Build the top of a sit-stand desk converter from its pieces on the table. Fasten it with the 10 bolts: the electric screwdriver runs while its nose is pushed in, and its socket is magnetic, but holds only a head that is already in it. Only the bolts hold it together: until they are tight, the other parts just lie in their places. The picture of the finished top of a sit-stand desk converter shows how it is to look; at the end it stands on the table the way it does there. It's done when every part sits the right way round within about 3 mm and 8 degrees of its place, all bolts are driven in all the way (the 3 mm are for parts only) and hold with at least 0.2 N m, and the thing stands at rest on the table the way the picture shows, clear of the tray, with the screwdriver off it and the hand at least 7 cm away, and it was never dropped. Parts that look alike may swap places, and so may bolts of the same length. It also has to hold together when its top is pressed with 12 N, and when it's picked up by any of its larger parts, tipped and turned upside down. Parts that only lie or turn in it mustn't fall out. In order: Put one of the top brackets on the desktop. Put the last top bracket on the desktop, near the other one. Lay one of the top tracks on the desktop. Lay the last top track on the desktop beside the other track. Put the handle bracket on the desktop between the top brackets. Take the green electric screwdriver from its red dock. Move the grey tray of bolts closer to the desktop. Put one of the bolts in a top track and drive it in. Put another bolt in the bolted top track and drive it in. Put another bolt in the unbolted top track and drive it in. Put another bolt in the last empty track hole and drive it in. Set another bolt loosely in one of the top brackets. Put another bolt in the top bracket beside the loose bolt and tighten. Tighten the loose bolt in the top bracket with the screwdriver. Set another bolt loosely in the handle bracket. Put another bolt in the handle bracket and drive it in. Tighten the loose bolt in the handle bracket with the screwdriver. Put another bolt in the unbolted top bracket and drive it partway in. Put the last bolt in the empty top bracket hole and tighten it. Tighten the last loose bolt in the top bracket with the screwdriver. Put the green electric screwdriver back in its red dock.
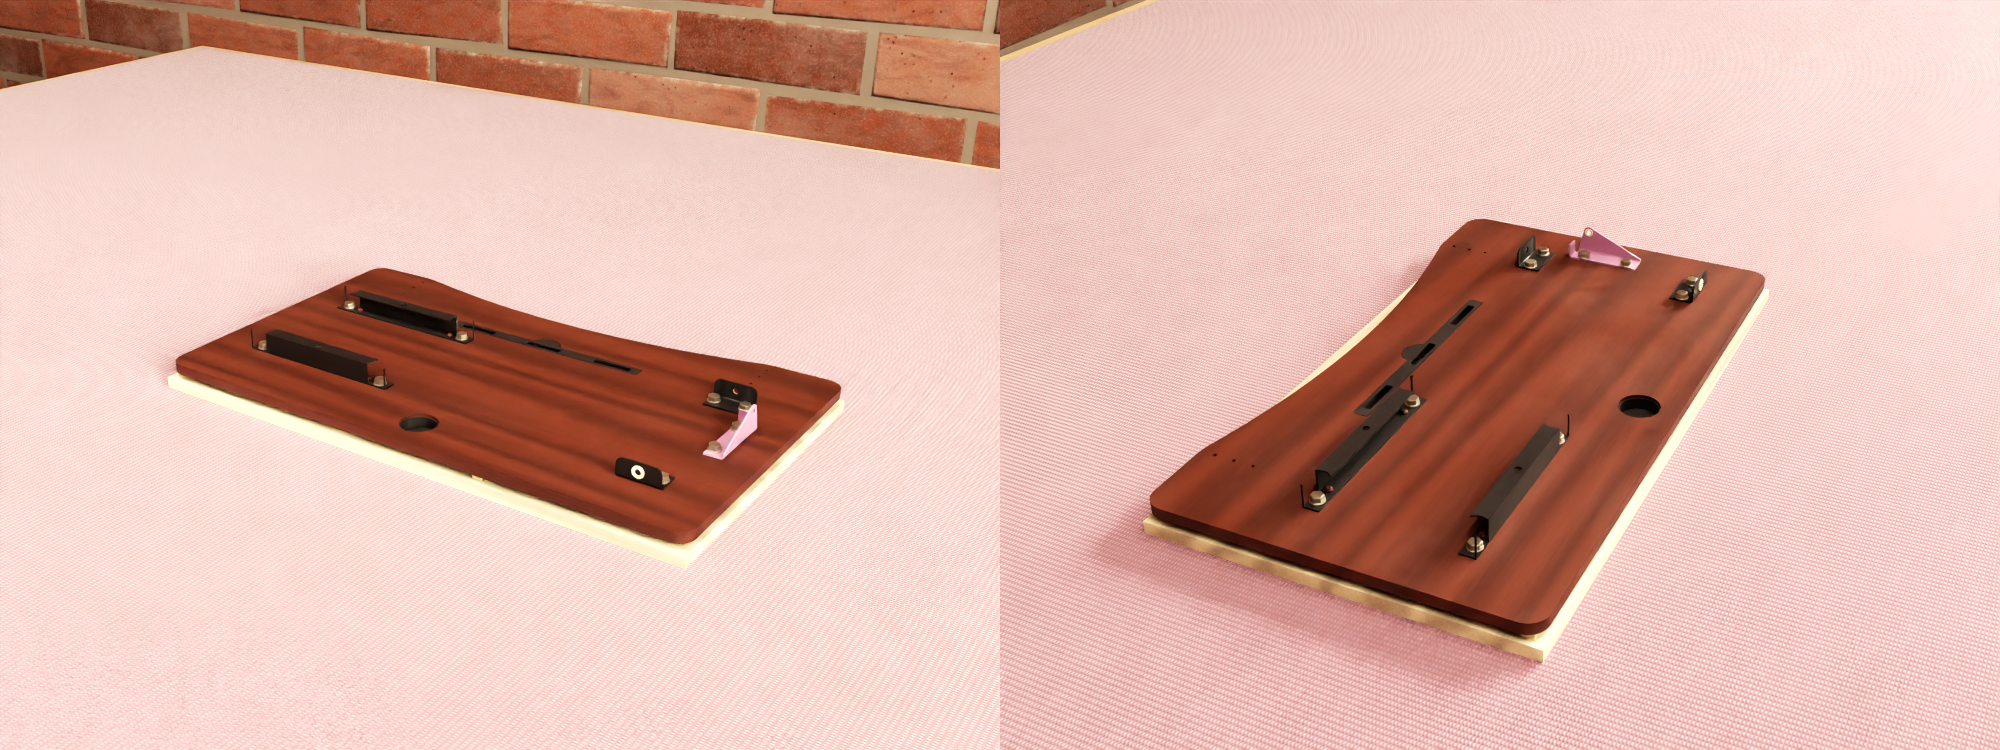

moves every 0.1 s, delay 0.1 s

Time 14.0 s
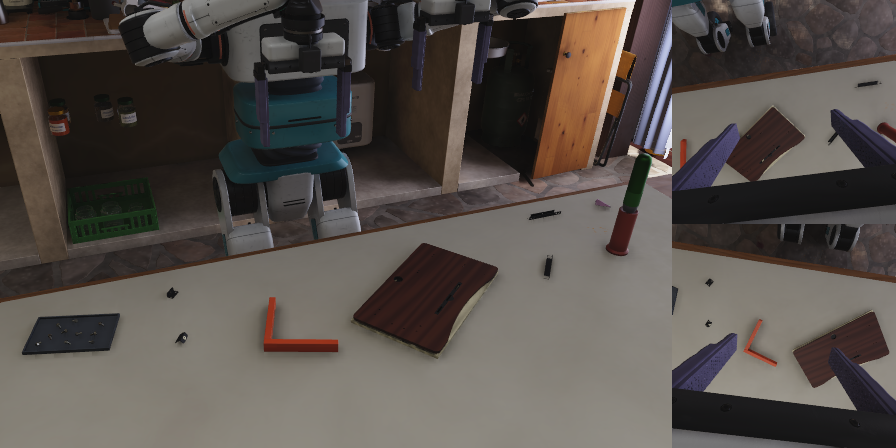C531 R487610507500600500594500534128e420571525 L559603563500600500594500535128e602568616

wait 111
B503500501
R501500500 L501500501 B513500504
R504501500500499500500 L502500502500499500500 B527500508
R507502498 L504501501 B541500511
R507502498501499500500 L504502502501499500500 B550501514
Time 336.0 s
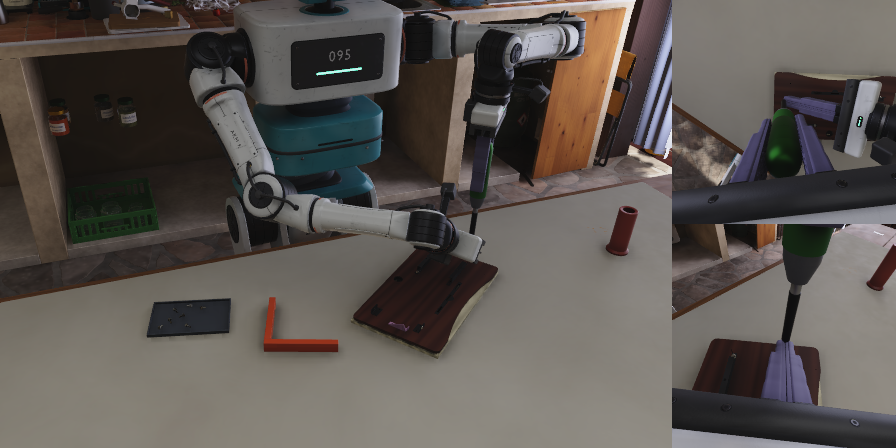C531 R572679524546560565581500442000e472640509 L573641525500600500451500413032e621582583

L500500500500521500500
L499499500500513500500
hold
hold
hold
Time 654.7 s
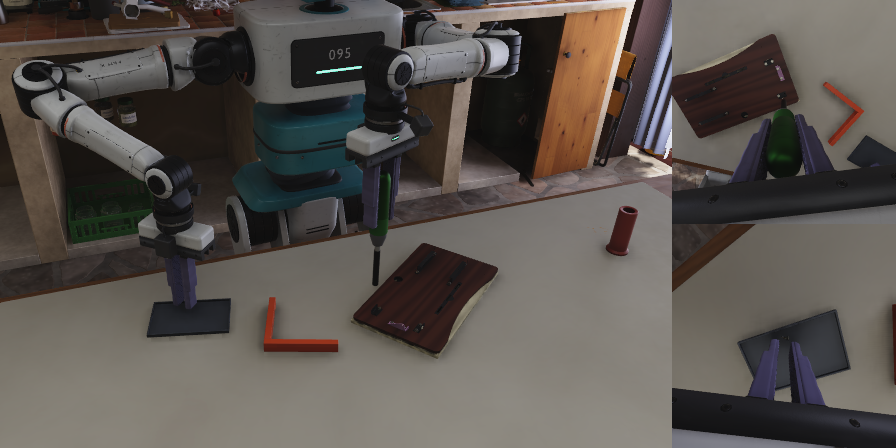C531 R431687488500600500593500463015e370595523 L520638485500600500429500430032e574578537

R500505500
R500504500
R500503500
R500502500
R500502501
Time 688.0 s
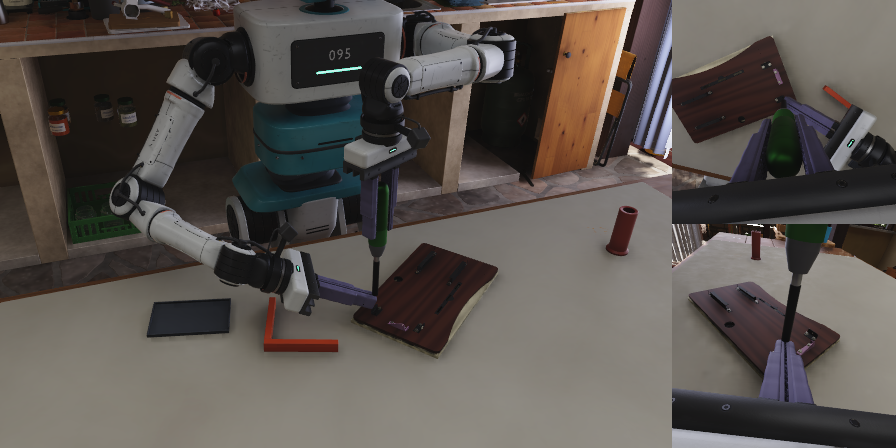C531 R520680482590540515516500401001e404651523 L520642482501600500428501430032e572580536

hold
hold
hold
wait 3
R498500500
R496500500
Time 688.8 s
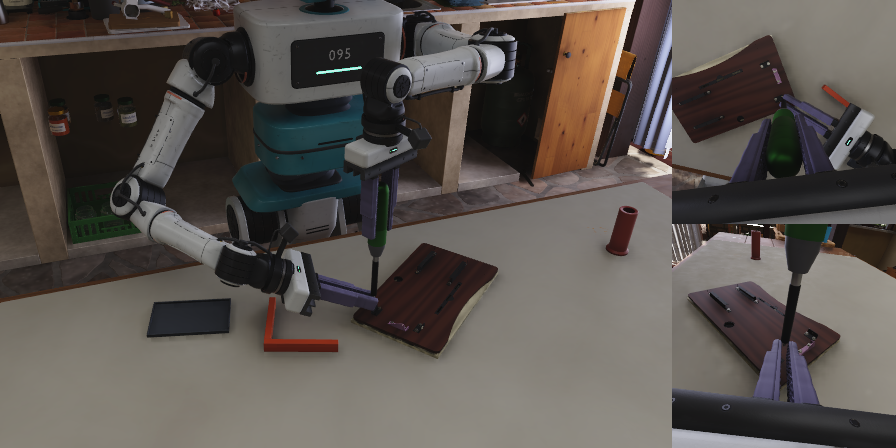C531 R521680482590540515516500401008e404651523 L520642482500600500428500430032e572581536

R492501500
R489502500e495500506
R488503504
R488503510
R491502514500500501500
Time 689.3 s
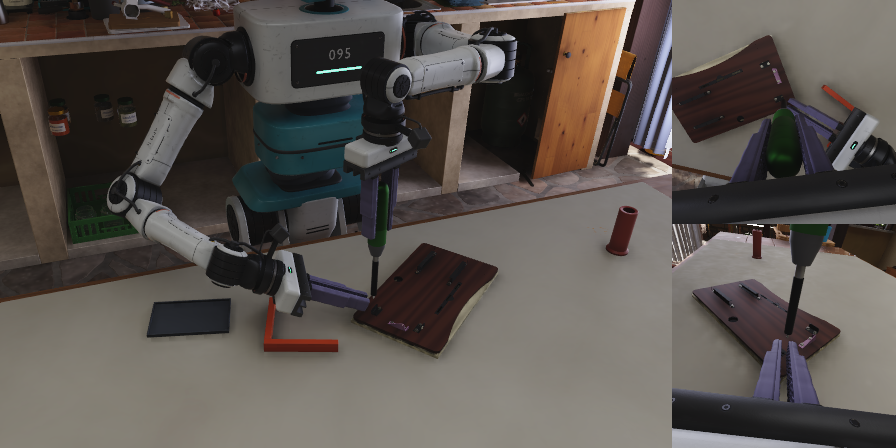C531 R516681483590540515516500401008e402651526 L520642482500600500428500430032e572580536

R497501518500500502500 L500501500
R504501520499500503500 L501503501
R511502520499500505500 L502506501
R516503517499500507500 L502507501
R519504514499499509500 L502508501
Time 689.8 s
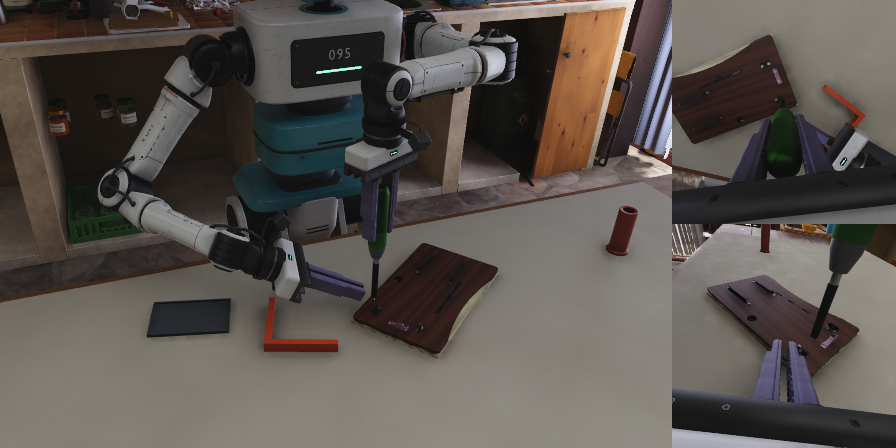C531 R516682492588545514516500401008e397650529 L520644483500600500428500430032e573581536

R518504512499499508500 L502508501
R514504510498500507500 L501507501
R510505508499500505500 L500505500
R506504504499500503500 L500503500
R503504502 L501502500
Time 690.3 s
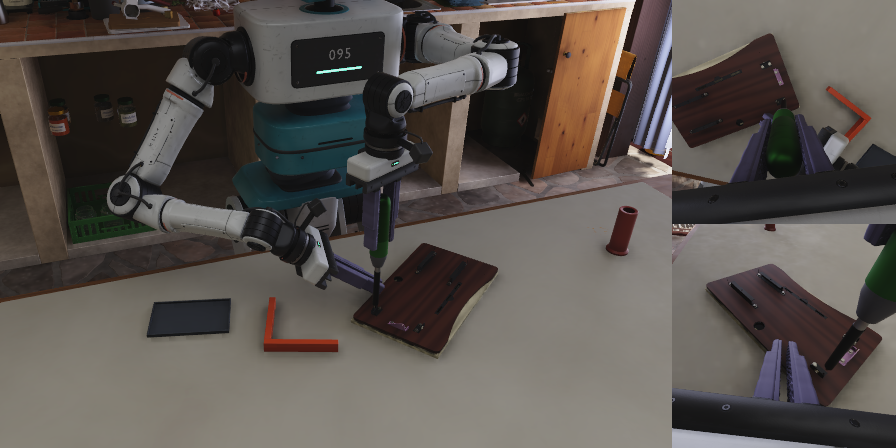C531 R525684499581557513516500401008e404651523 L521649483500600500428500430032e574584536

R501504501
L500500501
R500503500
L500499500
hold
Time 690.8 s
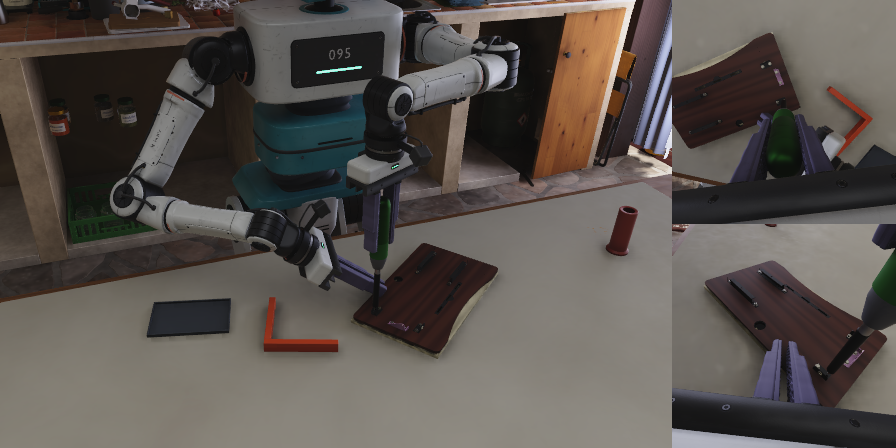C531 R526685499581557513516499401008e404651524 L521649483500600500428500430032e574584536

hold
hold
hold
hold
hold
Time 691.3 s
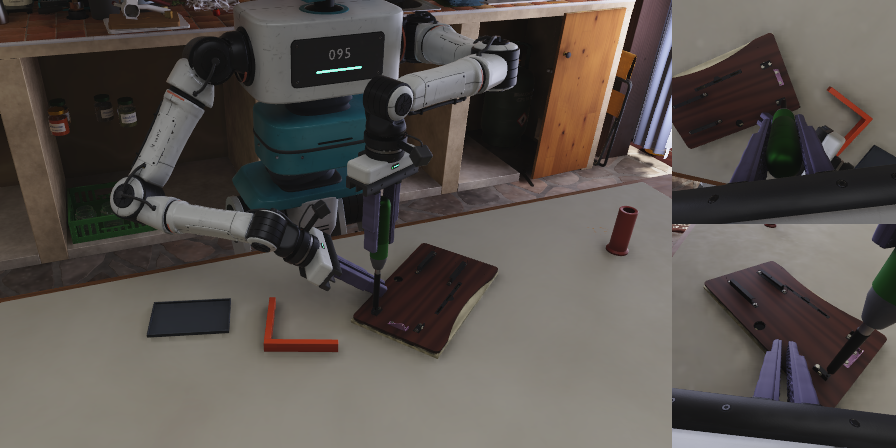C531 R526685499581557513516499401008e404651524 L521649483500600500428500430032e574584536

hold
hold
hold
hold
hold
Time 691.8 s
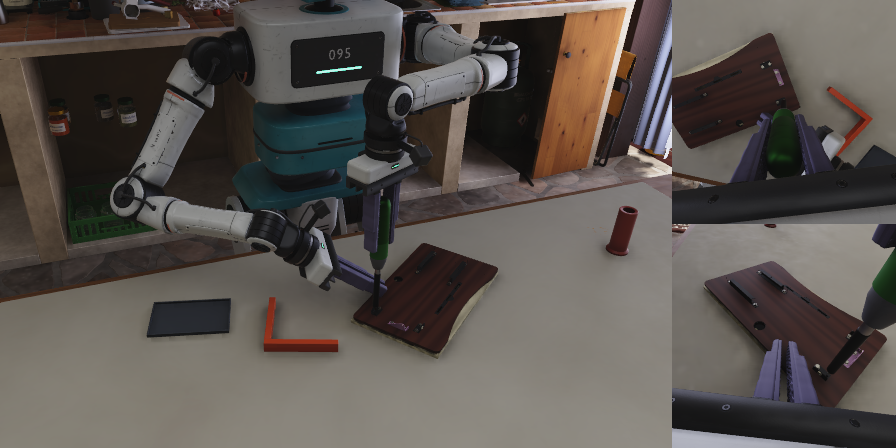C531 R526685499581557513516499401008e404651524 L521649483500600500428500430032e574584536

hold
hold
hold
hold
hold
hold
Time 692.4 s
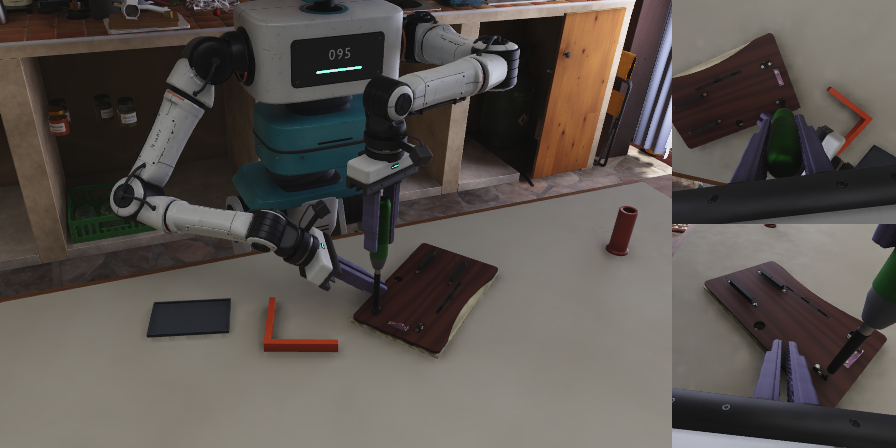C531 R526685499581557513516499401008e404651524 L521649483500600500428500430032e574584536

hold
hold
hold
hold
hold
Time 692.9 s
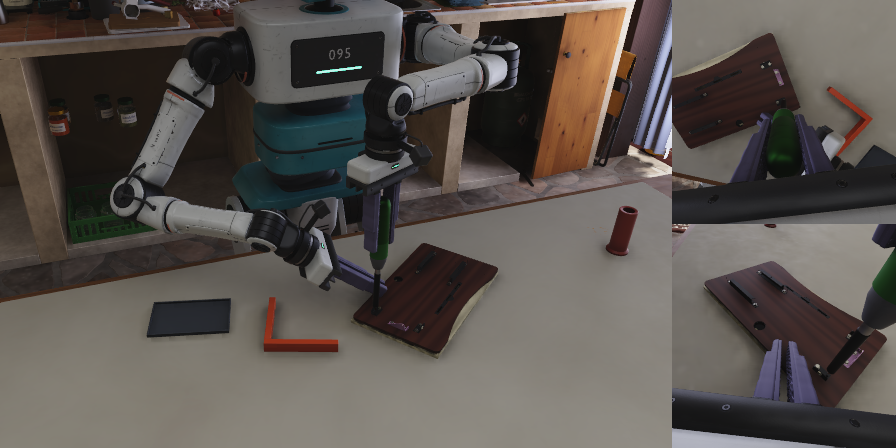C531 R526685499581557513516499401008e404651524 L521649483500600500428500430032e574584536

hold
hold
hold
hold
hold
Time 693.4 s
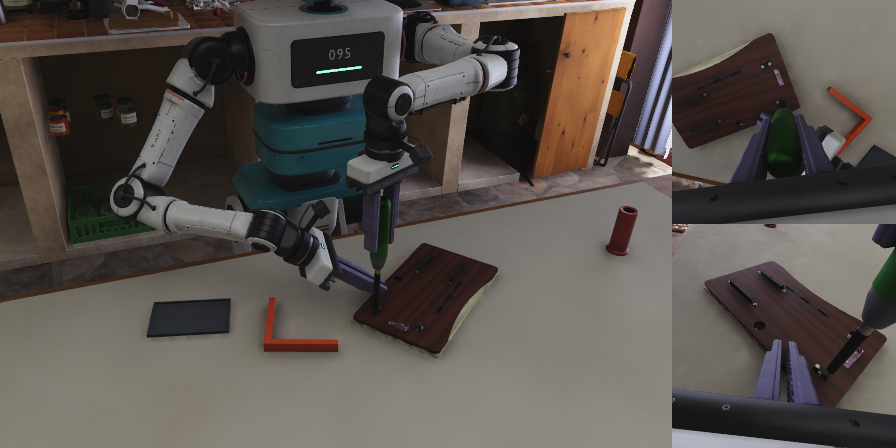C531 R526685499581557513516499401008e404651524 L521649483500600500428500430032e574584536

hold
hold
hold
hold
hold
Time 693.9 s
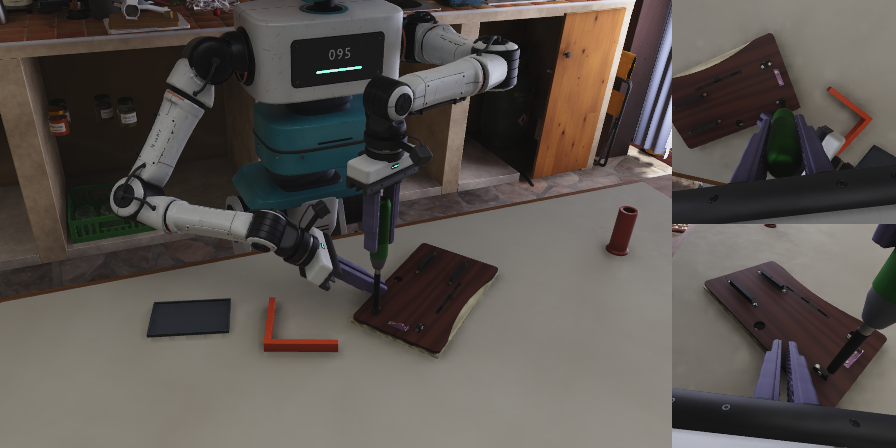C531 R526685499581557513516499401008e404651524 L521649483500600500428500430032e574584536

hold
hold
hold
hold
hold
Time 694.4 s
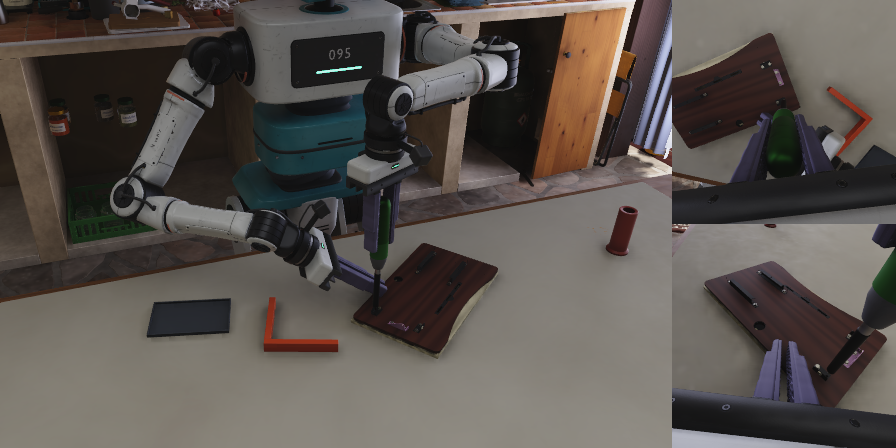C531 R526685499581557513516499401008e404651524 L521649483500600500428500430032e574584536

hold
hold
hold
hold
hold
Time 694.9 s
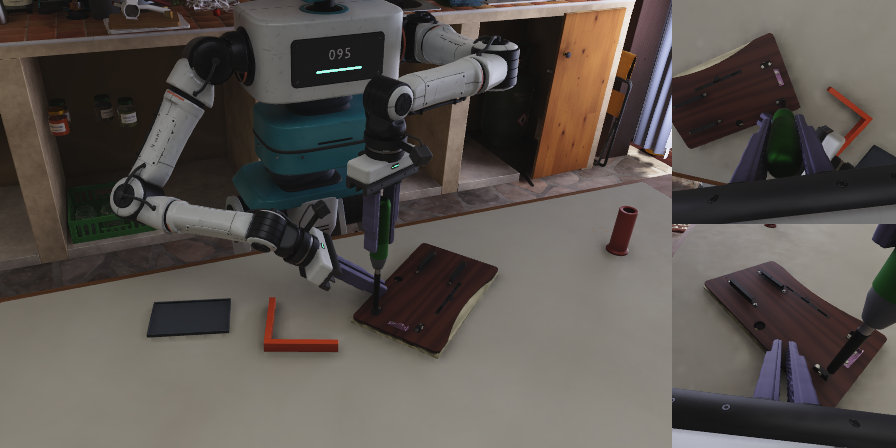C531 R526685499581557513516499401008e404651524 L521649483500600500428500430032e574584536

hold
hold
hold
hold
hold
hold
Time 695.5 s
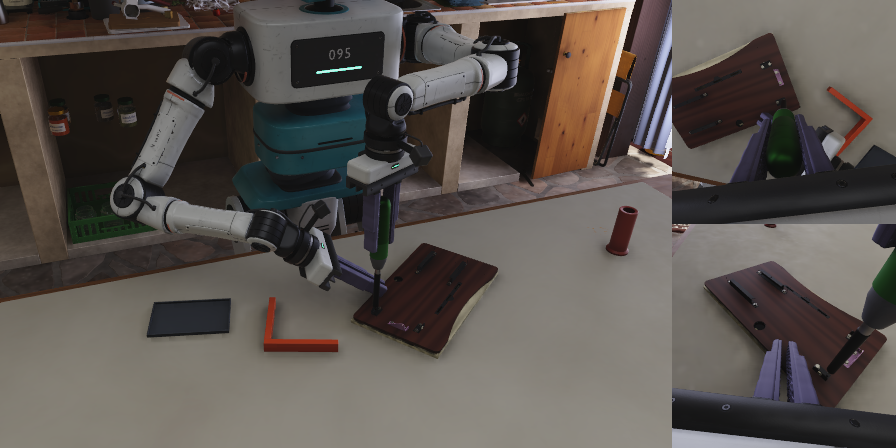C531 R526685499581557513516499401008e404651524 L521649483500600500428500430032e574584536

hold
hold
hold
hold
hold
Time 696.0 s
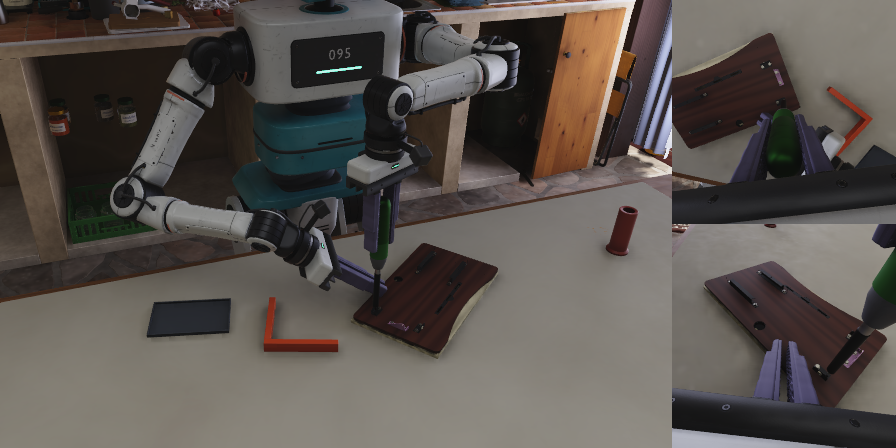C531 R526685499581557513516499401008e404651524 L521649483500600500428500430032e574584536

hold
hold
hold
hold
hold
hold
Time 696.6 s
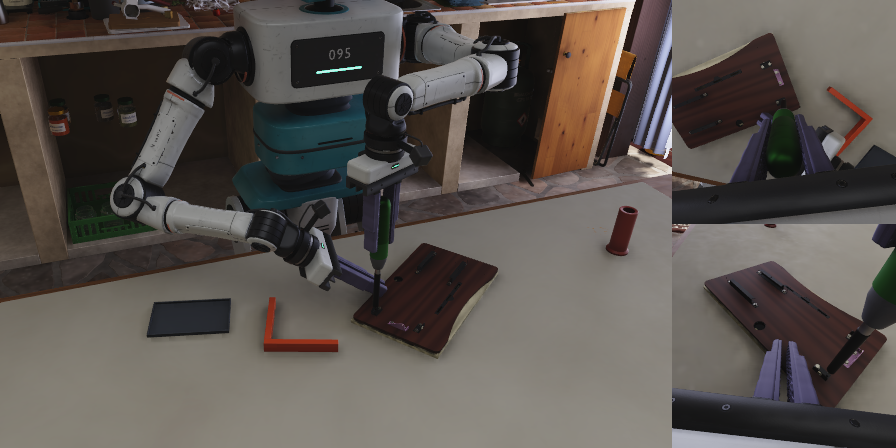C531 R526685499581557513516499401008e404651524 L521649483500600500428500430032e574584536

hold
hold
hold
hold
hold
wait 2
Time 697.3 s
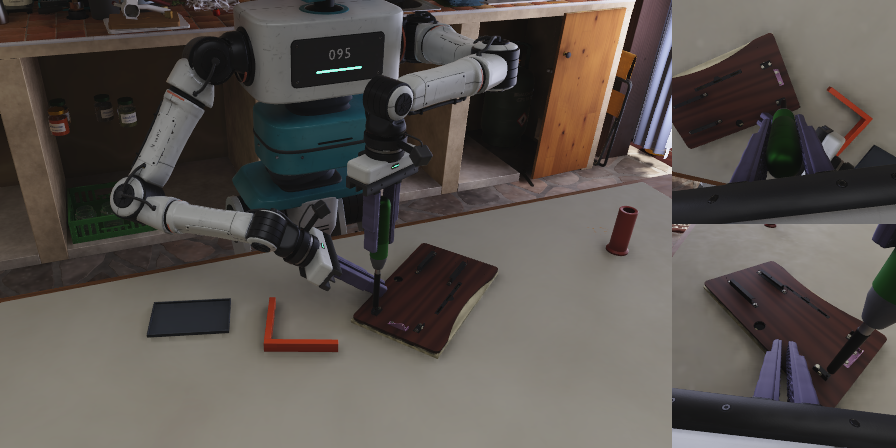C531 R526685499581557513516499401008e404651524 L521649483500600500428500430032e574584536

hold
hold
hold
hold
hold
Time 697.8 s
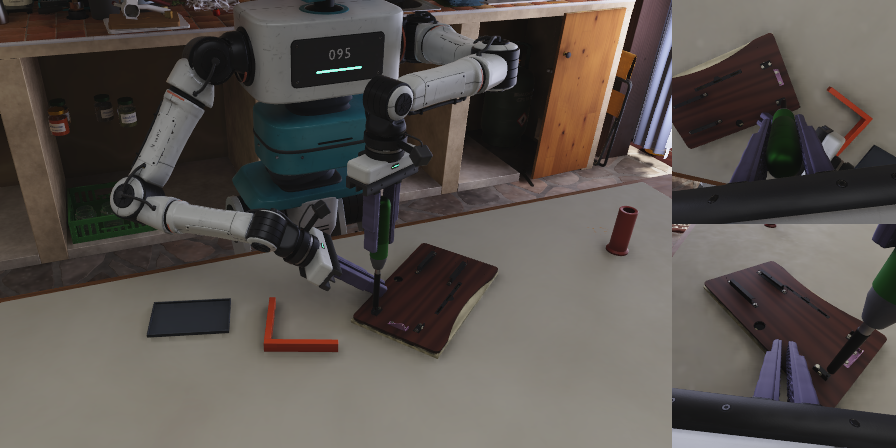C531 R526685499581557513516499401008e404651524 L521649483500600500428500430032e574584536

hold
hold
L500500500
L500501500
L500502500
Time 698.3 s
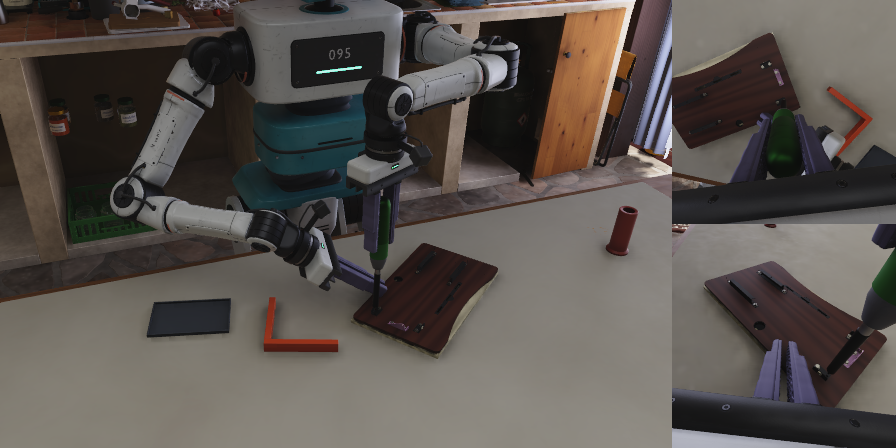C531 R526685499581557513516499401008e404651524 L521650483500600500428500430032e574584536

L500502499
L500502499
hold
L500501500
L500501500
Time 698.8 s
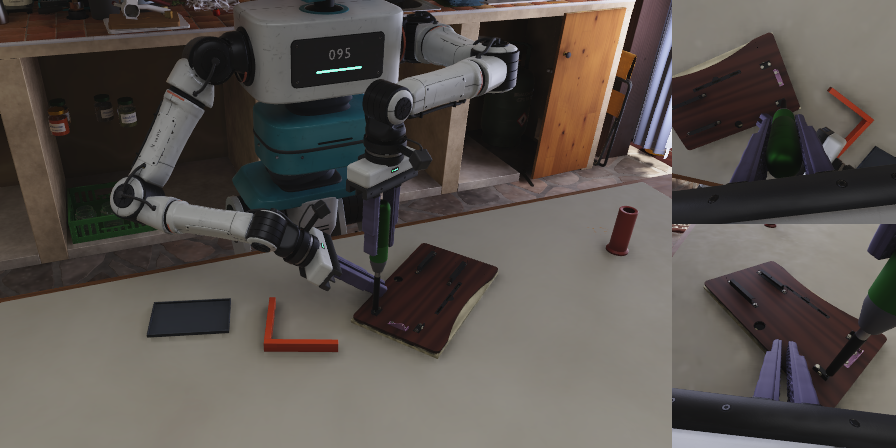C531 R526685499581557513516499401008e404651524 L521651483500600500428500430032e574585536

L500501500
L500501500
L500501500
L500501500
L500501500
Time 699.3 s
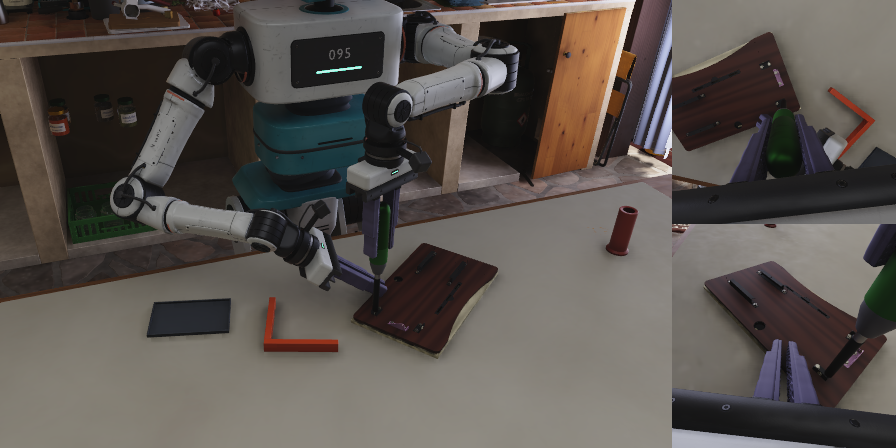C531 R526685499581557513516499401008e404651524 L521652483500600500428500430032e574586536

hold
L500500500
L500500500
hold
hold
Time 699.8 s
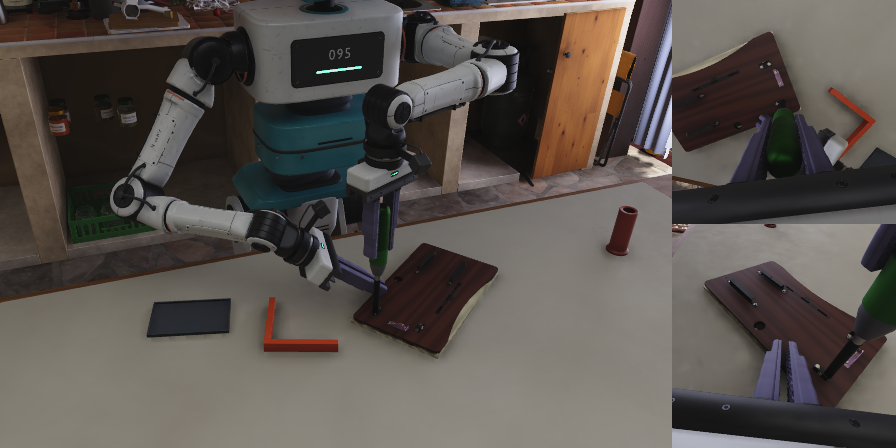C531 R526685499581557513516499401008e404651524 L521653483500600500428500430032e574586536

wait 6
L500500500
L500501500
L500501500
L500502500
L500504500
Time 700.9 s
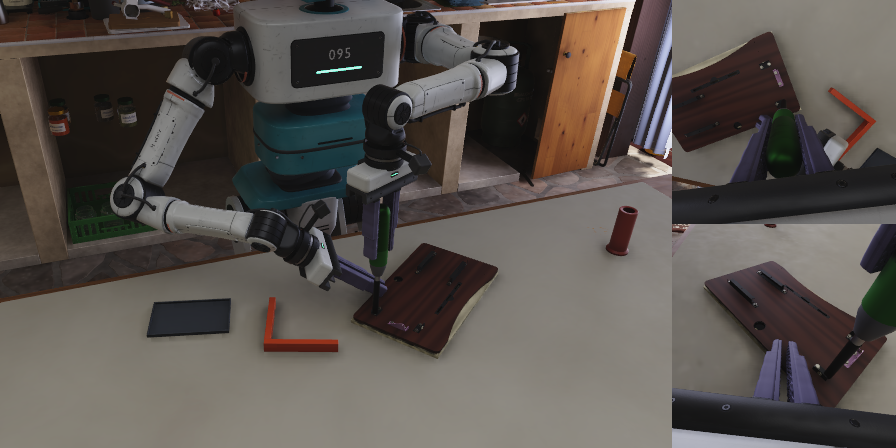C531 R526685499581557513516499401008e404651524 L521653483500600500428500430032e574586536

L500505500
L500506500
L500506500
L500506500
L500506499
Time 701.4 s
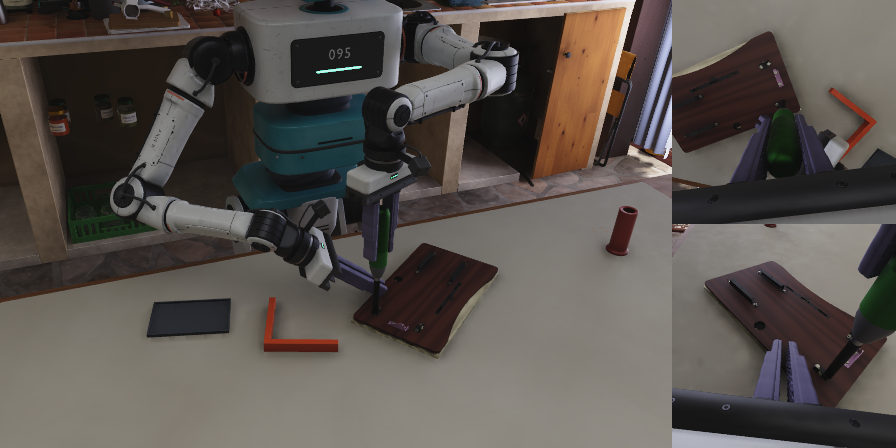C531 R526685499581557513516499401008e404651524 L521654483500600500428500430032e574586536

L500506500
L500506500
hold
hold
hold
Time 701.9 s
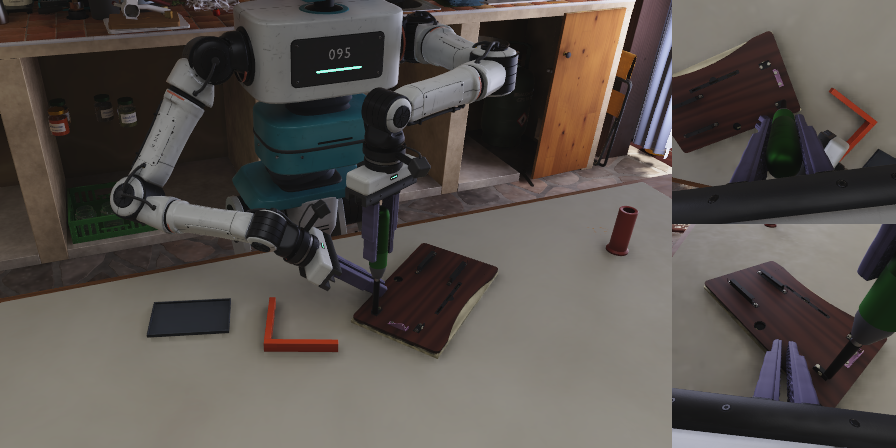C531 R526685499581557513516499401008e404651524 L521654483501600500428500430032e574587536

hold
hold
hold
hold
hold
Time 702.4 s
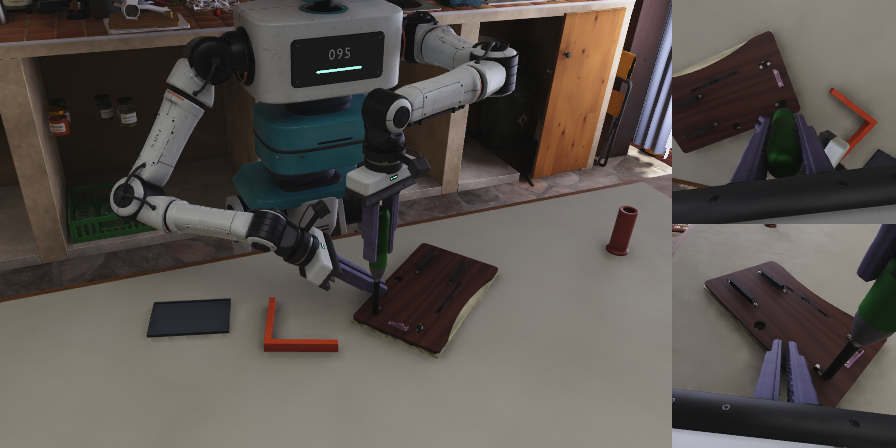C531 R526685499581557513516499401008e404651524 L521654483501600500428500430032e574587536

hold
hold
hold
hold
hold
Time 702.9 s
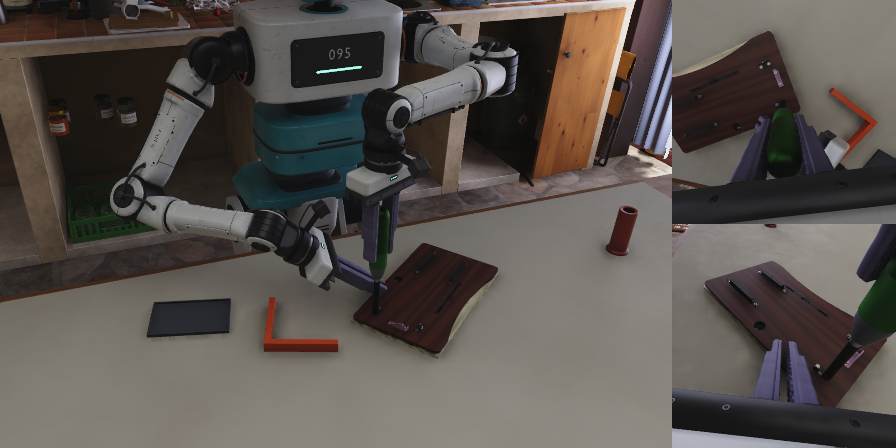C531 R526685499581557513516499401008e404651524 L521654483501600500428500430032e574587536

hold
hold
hold
hold
hold
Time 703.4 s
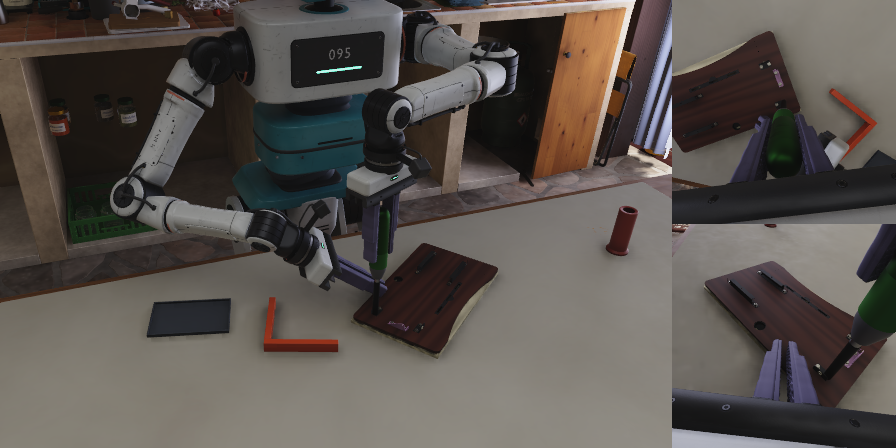C531 R526685499581557513516499401008e404651524 L521654483500600500429500430032e574587536

hold
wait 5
L500503500
L500502500
L500501500
L500500500
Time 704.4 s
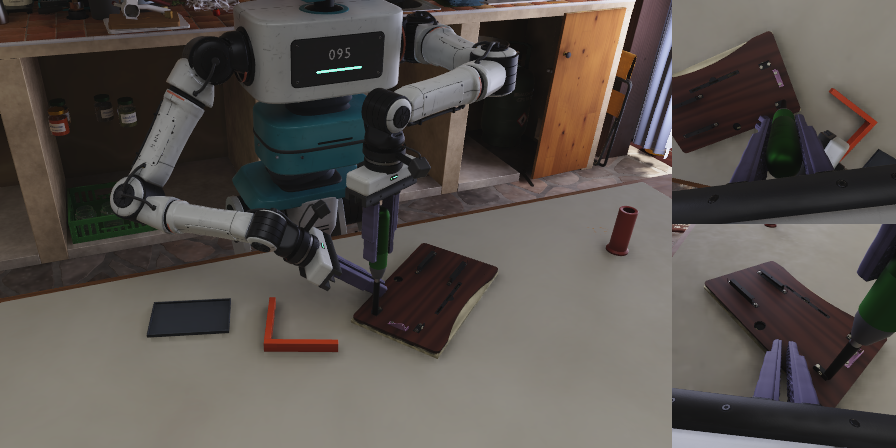C531 R526685499581557513516499401008e404651524 L521654483501600500429500430032e574587536

L500500500
L500500500
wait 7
L500499500
L500498500
L500496500
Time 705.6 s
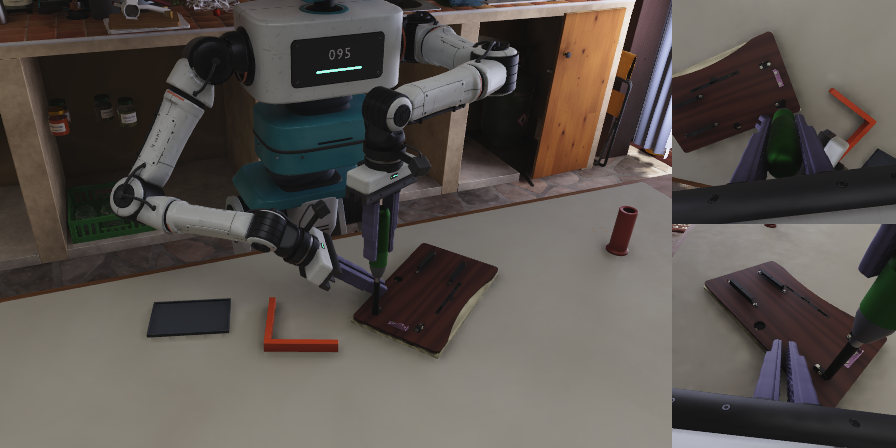C531 R526685499581557513516499401008e404651524 L521654483500600500428500430032e574586536

L500494500
L500491500
L501490501
L502493503
L504495505
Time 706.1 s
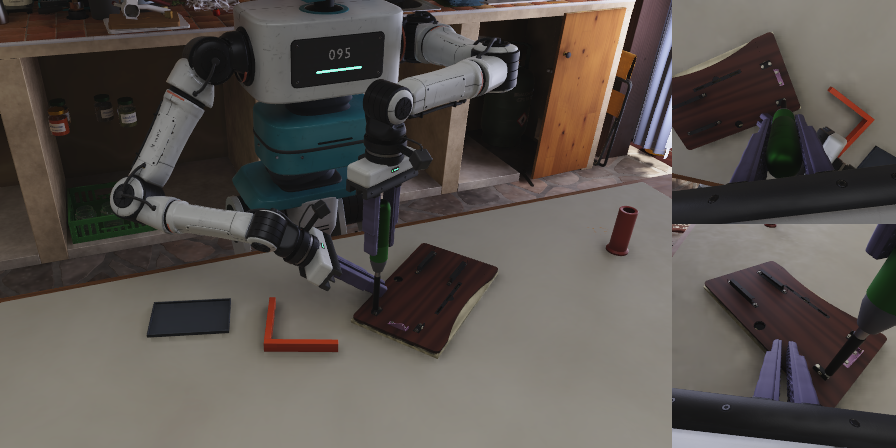C531 R526685499581557513516499401008e404651524 L521651483500600500428500430032e574585536

L504497506
L504499506
L503501505
L502502503
L501503501
